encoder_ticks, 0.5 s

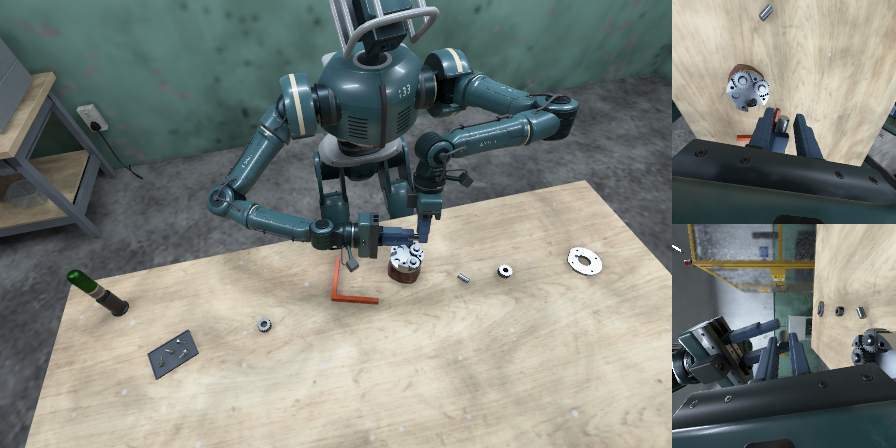R joints 43 50 -59 115 137 -19 2, 445 -18 218, 28 96 0, 22 -6 -97, 15. L joints 102 22 -89 107 84 -85 160, 449 13 229, 33 -9 -94, 90 -26 34, 29. Torso joints 333. Base. Camera 875 -250 907, -59 8 -80, 21 98 -5
2540,2616,1380,3355,3610,1830,2070,15,3212,2304,1032,3271,3004,1083,3863,29,333,0,0,2048

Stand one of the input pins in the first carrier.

2735,2742,1210,3415,3448,1803,2291,1,3213,2412,1043,3308,3056,1059,3703,52,337,0,0,2048
